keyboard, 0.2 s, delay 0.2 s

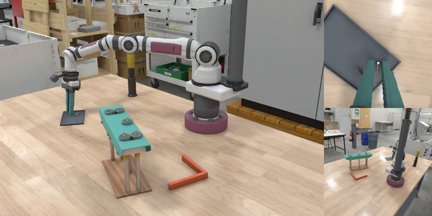R -410 584 1473, -10 99 -11, -70 1 72, 12. Camera 600, -1 36 93, 100 2 0

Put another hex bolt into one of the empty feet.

> x12
